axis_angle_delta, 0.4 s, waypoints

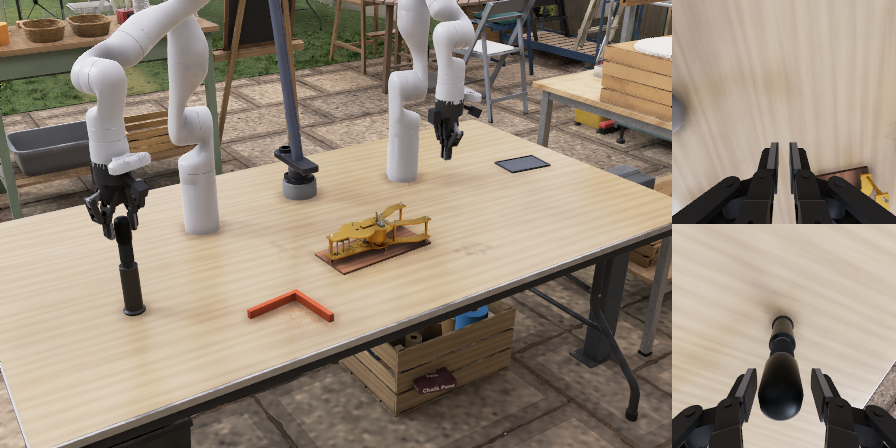R 363 -615 209, 0 0 -100, 34 -94 0, 50. L 300 295 171, 0 0 -100, 98 -17 0, 10. Camera 1775 -952 876, -77 47 -44, 52 85 -1

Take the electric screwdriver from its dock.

right position: -0.1 0.1 -1.8; rotation: -0.06 -0.14 -0.99 0.1
left position: 0.0 0.0 0.0
